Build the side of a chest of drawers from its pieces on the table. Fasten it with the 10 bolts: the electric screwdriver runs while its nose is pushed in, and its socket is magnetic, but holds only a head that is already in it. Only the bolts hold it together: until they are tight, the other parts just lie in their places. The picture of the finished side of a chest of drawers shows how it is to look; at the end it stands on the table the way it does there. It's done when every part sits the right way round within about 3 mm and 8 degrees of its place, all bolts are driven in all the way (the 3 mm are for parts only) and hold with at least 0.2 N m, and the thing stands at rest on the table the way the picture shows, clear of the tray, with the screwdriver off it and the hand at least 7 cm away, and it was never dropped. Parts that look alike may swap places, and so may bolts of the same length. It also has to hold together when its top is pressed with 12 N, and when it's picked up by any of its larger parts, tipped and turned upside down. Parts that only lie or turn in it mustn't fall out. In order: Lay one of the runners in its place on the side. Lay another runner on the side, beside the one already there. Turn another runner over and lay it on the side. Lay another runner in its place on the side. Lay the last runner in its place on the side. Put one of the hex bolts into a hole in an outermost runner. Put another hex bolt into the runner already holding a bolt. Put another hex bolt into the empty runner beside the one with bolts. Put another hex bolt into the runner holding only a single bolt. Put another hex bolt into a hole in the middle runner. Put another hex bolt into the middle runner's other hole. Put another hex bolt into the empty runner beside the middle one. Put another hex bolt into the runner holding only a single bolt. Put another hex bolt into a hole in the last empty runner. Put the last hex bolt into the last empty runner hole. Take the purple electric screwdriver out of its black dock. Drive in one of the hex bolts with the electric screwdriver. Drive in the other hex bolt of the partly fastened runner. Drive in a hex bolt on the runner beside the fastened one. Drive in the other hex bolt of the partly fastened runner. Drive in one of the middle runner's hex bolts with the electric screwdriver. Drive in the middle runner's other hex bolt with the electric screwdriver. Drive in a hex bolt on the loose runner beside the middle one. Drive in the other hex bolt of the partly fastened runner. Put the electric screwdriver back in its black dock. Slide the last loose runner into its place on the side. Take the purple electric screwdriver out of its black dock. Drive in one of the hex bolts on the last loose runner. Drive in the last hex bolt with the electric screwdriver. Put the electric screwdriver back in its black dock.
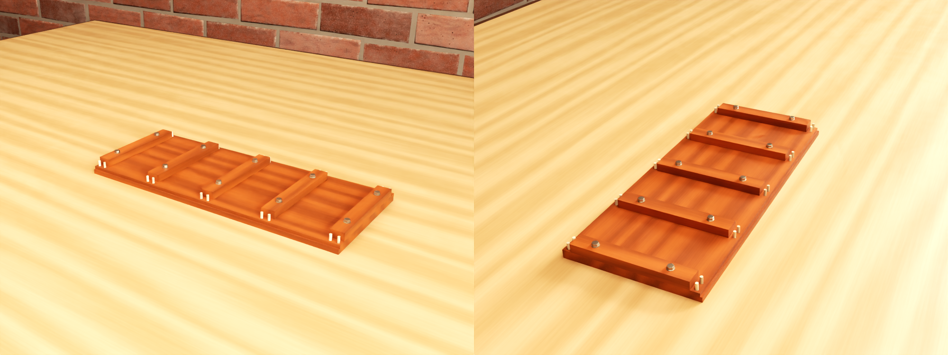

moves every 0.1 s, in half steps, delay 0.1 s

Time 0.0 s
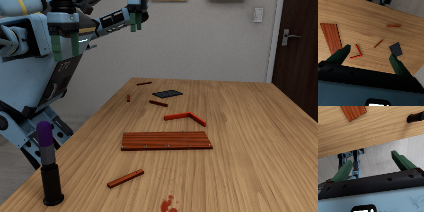C519 R431532456500600500487500401110e372507416 L477516550500600500513500599110e474496619

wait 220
R500502500 L500502500
hold
R500502500 Le501490506
L500502500
Le502482510
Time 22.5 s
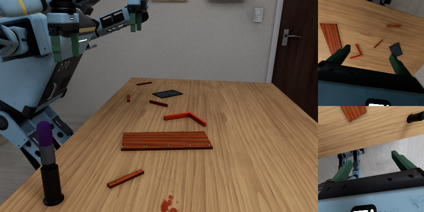C519 R431532456501600500486500401110e372507416 L477515550500600500513500599110e474494619

Le502482510
Le500474510
Le500480510
Le497480509
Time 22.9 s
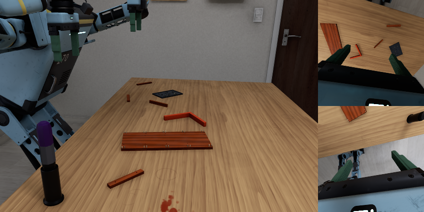C519 R431532456501600500487500401110e372505415 L477516550500600500513500599110e474490622

R500500500 L500500500
Re496488499 L500498500e497486505
R500496500
L500494500
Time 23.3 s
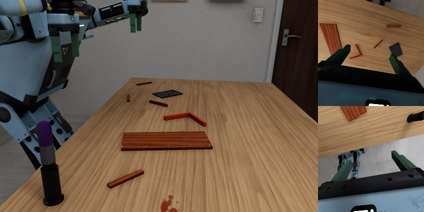C519 R431532456500600500487500401110e371503415 L477515549500600500513500599110e473486622

hold
hold
hold
hold
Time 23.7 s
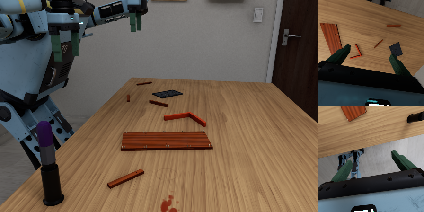C519 R431532456500600500487500401110e371503415 L477516550500600500513500599110e474487623

hold
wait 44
R504502497
R513504492504502497500
R526510485508504497500
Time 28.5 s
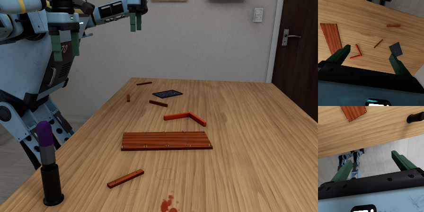C519 R432532456501600500486500401110e372504415 L477516550500600500513500599110e474487623

R539516477510504496500
R549522469511504494500e510528498
R558532462513506492500
R567542454511506492500
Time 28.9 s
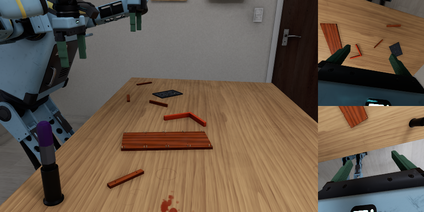C519 R441536450505600508483509402110e374510415 L477516550500600500513500599110e474487623

R572554447509506494500e527544502
R574564445507506495500e531544505
R571578443504504497500e534544506
R569586441e538540508
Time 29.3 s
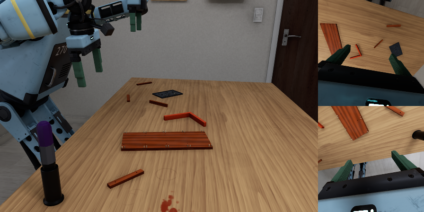C519 R456548439509599515480516403110e381520415 L477515550500600500513500599110e473486623

R564592444496500501500e542540509
R556592448492500501500e543536513
R549590453490498504500e543530513
R542584458489494504500e541522513
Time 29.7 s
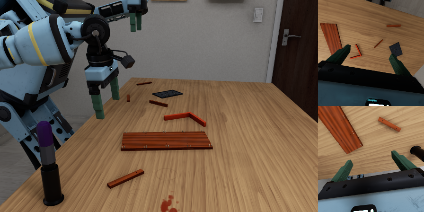C519 R469567427507599512480514403110e390528418 L477515550500600500513500599110e474487623

R534576464487492504500
R527560467487492504500e533514513
R518550475487494506500
R515534479489496504500
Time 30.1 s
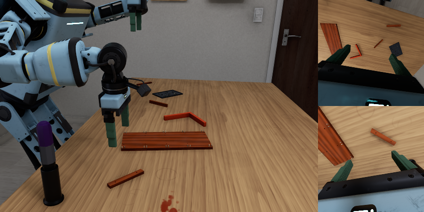C519 R475583419502600504485504401110e398532421 L477516550500600500513500599110e474487623

R508524488492496503500e513502504
R505510493
hold
hold
